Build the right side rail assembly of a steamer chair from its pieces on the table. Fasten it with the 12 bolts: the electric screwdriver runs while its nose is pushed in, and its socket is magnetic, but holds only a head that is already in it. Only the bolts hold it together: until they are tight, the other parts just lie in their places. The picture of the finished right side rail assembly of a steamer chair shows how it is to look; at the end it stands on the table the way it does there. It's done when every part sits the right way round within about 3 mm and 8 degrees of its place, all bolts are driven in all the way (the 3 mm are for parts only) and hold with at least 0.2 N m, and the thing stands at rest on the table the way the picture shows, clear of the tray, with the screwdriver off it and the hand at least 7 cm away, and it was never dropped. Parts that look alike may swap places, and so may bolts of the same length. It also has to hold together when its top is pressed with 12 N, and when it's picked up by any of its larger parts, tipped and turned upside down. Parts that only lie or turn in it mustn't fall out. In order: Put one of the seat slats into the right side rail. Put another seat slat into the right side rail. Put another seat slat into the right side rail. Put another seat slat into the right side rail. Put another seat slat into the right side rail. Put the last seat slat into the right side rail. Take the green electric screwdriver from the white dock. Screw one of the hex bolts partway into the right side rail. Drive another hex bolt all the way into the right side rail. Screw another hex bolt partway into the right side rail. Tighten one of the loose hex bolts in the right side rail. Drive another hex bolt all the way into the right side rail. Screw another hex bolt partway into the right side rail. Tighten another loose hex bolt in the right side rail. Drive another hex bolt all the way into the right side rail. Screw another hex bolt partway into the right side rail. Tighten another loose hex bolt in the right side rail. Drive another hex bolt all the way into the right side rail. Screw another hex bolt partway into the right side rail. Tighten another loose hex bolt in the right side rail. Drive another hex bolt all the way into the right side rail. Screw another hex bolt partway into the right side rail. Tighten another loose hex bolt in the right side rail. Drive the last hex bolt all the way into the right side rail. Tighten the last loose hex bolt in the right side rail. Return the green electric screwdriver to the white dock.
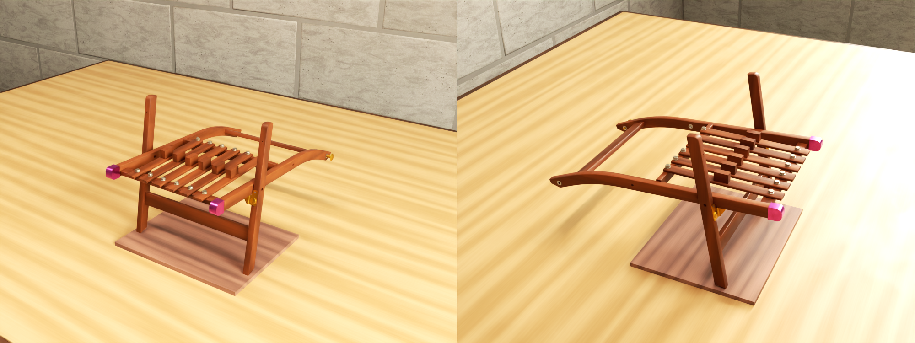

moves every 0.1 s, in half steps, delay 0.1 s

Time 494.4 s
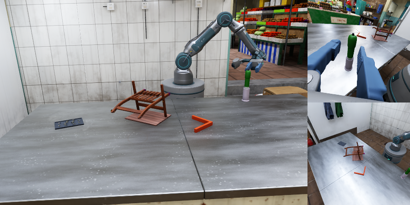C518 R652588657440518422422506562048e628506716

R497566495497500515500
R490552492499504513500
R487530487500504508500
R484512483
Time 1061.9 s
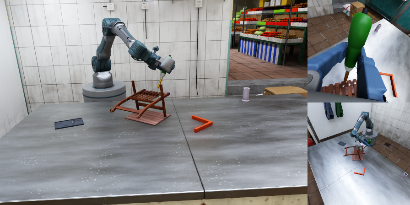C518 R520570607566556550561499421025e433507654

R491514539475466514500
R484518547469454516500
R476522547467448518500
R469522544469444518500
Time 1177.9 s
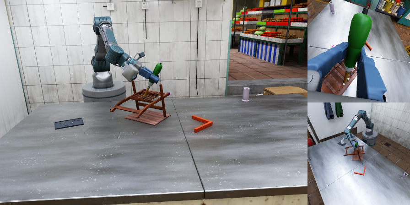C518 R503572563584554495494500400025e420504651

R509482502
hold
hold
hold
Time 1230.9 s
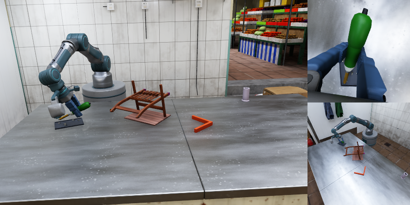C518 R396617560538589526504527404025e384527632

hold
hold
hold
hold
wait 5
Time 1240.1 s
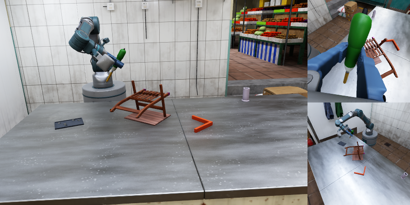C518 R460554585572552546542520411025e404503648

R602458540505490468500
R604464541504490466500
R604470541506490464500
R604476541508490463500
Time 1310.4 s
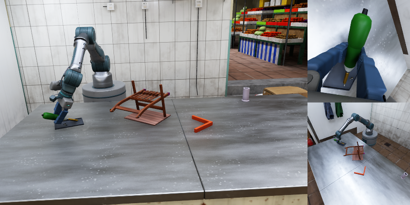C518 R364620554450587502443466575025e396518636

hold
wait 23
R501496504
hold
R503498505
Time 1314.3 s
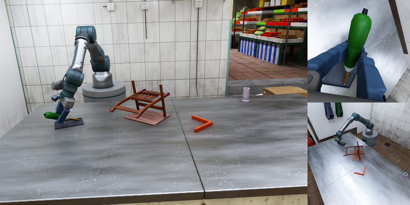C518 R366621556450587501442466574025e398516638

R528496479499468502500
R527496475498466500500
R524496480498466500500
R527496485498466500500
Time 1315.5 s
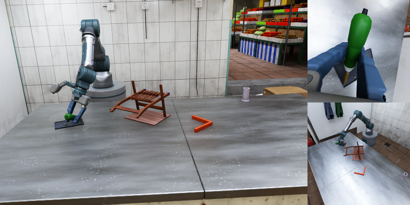C518 R385620547462586466407466515025e403507645

R500498510
hold
R499498504
hold
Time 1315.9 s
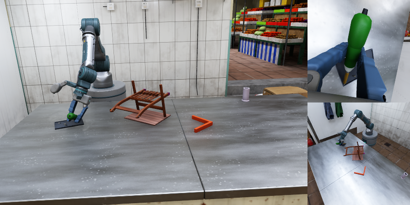C518 R386620548463586466407465513025e403506646

hold
hold
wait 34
R497496503498504500500
R487496505499514502500
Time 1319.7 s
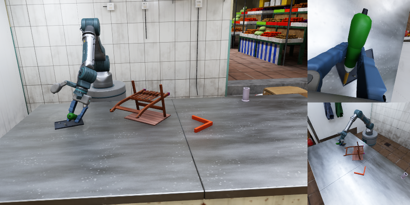C518 R385620548462586466407465514025e403506646

R477496507499524504500
R472496511499530506500
R474496512499528506500
R484496510499518504500
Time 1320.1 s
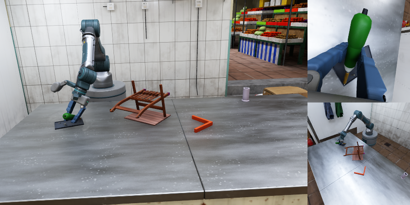C518 R380620550454585474412462530025e403509644

R494496508
R499496506498502500500
R501498506498500499500
R503500505498496490500
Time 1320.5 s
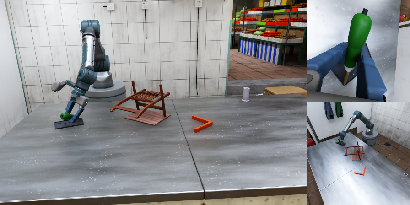C518 R380620550453584474414462533025e403509644

R505502503497490480500
R505502503496488474500
R505502503496488474500
R505502503496488476500
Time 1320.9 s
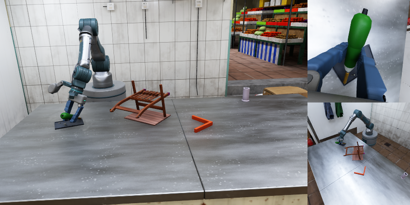C518 R380621550468590470407476527025e399506646

R506500501496488476500
R507500503496488474500
R507500503495488477500
hold
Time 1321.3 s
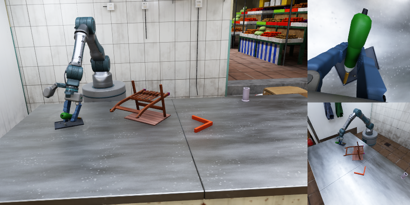C518 R381621549486593465402492519025e394504648

R503498503499498494500
R503498503500500498500
hold
hold
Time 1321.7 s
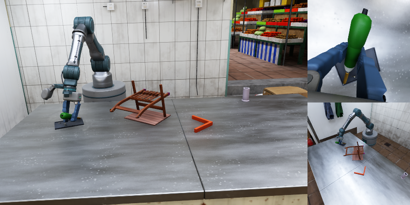C518 R381622549488593465402494518025e393504648

hold
hold
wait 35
R500498502
R500496500
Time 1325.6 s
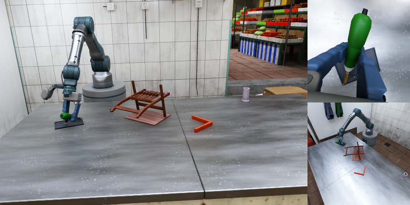C518 R381622549488593465402494518025e393504648

hold
hold
R502496501
R504496501
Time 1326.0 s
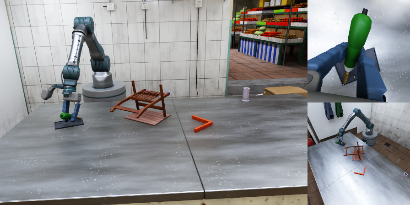C518 R381622549488593465402494518025e393504648

hold
hold
R502496500
hold
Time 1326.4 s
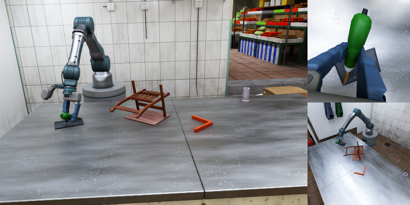C518 R381622549488593465402494518025e393504648

hold
R500496502
R501496504
hold
R501496506
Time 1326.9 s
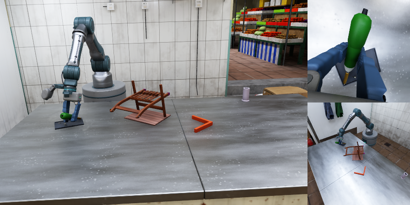C518 R382622549488593465402495518025e393504648

hold
hold
R501496506501504506500
R500496508502508516500
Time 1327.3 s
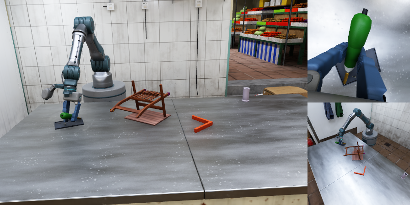C518 R381621549487593465402493519025e393504648

R498494509503512522500
R496494509504512524500
R496494507504514526500
R496494509504514526500
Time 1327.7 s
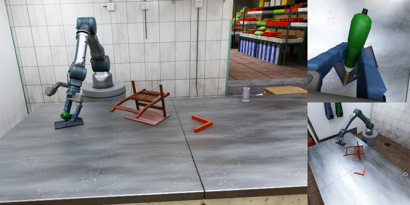C518 R381621550472591468405480525025e397504647

R498494509504514526500
R498494509504512524500
R499496506502510518500
R501496506
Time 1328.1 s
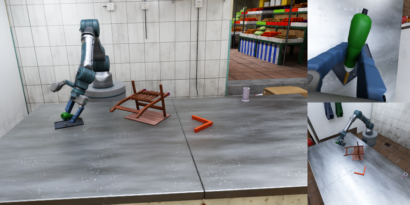C518 R380620550453585474413462532025e403508644

hold
hold
hold
hold
hold
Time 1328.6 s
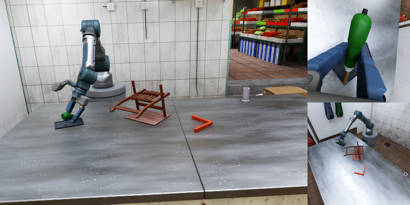C518 R380620551453584475414461532025e404509644

hold
hold
hold
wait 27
R500494498
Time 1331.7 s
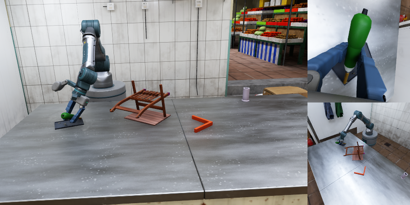C518 R380620551453584475414461533025e404509644

R499490496
R498484490
R494478485
R488476476
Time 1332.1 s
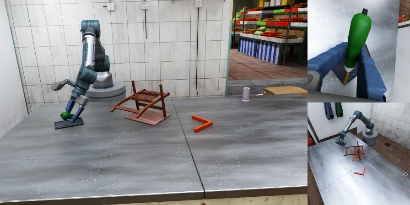C518 R380618549452584474414461533025e404509644

R485478473
R485478471
R488480476
hold
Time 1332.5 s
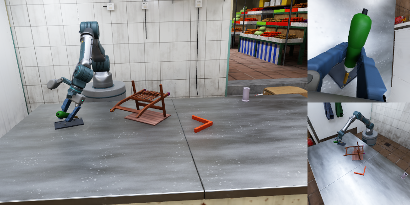C518 R377614543453584475414461533025e402511641

R498494499
hold
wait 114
R487494507500508498500
R468494514499520496500
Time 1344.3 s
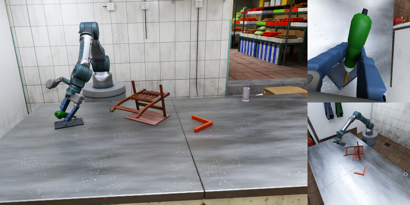C518 R376614542452584474414461533025e402511641

R444494525498538492500
R429494537498550492500
R421492549498560492500
R421492558499564494500
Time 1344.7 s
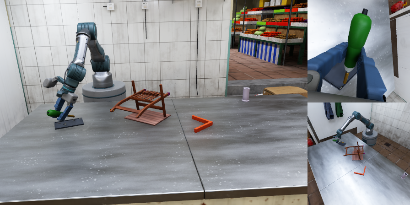C518 R364614548451586487425466556025e396512640

R426492562501566494500
R433492565501566496500
R443492571501566496500
R452492575500566498500
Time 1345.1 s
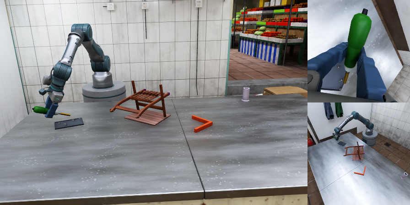C518 R350613560454588509457469585025e388514640

R464492576502564500500
R474492574504564501500
R487494567505560503500
R495496559505554503500
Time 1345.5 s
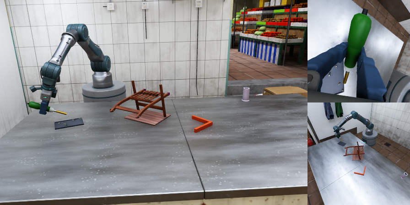C518 R343612575463588529499468595025e382514641

R509504547505542503500
R514510534504532501500
R519516520502518501500
R516518508
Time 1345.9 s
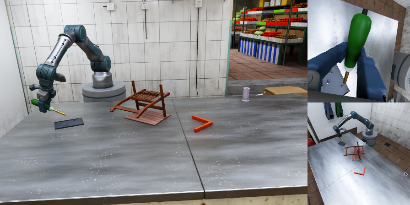C518 R343614582470587540524466591025e380515640

R513512501
R506502501
hold
hold
